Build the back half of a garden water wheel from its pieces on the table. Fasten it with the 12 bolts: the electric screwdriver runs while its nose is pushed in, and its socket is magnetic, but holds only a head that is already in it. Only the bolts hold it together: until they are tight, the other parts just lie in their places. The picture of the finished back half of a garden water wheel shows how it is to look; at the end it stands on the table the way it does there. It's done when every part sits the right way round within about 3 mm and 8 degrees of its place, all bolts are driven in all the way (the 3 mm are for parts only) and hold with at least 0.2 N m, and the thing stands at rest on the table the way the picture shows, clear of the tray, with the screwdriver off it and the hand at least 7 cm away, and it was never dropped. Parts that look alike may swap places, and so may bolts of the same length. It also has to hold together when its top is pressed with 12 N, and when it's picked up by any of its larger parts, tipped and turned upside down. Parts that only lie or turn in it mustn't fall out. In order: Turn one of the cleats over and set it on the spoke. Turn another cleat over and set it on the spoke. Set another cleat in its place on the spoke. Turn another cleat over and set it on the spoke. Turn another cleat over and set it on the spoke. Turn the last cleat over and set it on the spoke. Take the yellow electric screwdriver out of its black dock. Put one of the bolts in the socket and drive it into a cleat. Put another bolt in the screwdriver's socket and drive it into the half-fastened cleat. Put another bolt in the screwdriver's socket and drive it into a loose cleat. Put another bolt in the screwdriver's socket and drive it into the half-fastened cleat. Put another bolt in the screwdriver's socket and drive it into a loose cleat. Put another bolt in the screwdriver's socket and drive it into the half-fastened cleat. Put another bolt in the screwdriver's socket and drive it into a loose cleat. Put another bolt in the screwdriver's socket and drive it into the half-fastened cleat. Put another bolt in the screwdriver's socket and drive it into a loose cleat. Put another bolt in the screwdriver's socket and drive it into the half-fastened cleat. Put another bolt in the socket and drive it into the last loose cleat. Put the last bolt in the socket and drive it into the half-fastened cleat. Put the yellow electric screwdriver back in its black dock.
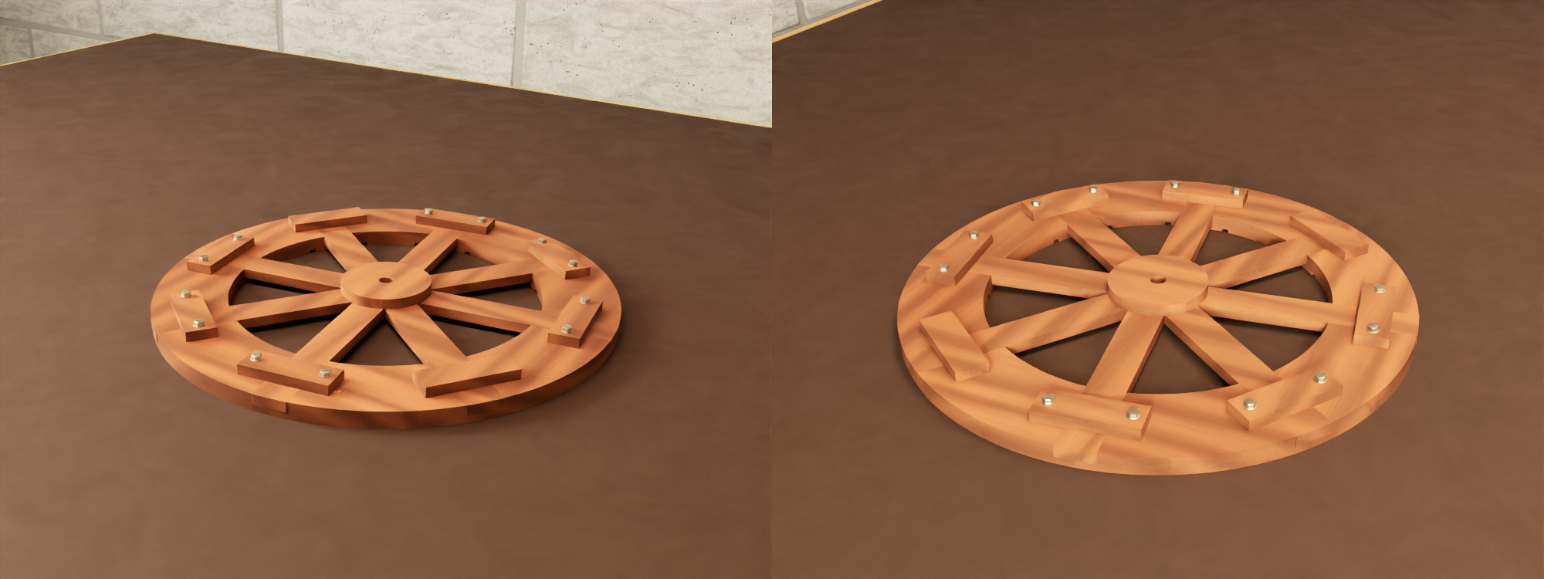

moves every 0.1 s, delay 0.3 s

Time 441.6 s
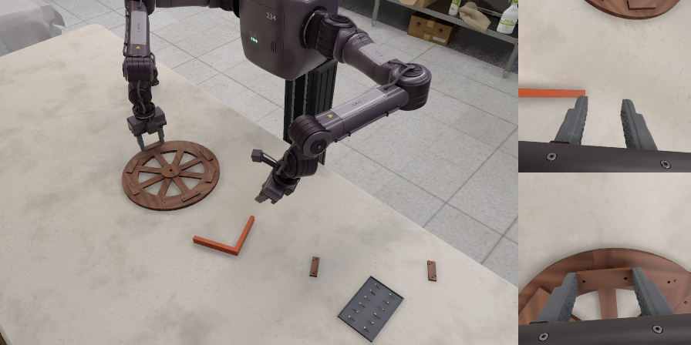C545 R409738527499600503582500557057e406639593 L503718451460587527528483594035e591644476

L526511468495462492500
L526512468494462495500
L526513469493462498500
L526513469492461500500
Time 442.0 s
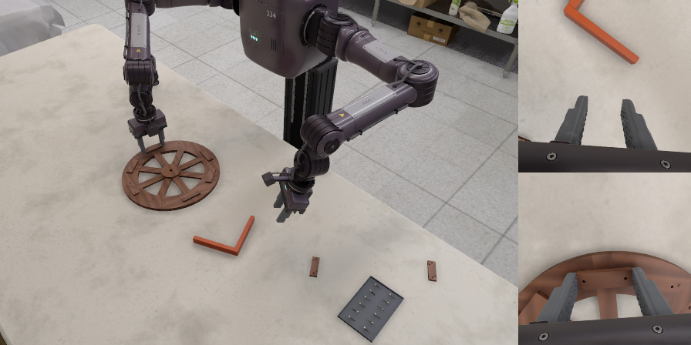C545 R409739527499600502582500557057e406639593 L514724437470595502470488595035e596645479

L526513469491461501500
L526513470491463501500
L522513475493470501500
L516511482495478501500
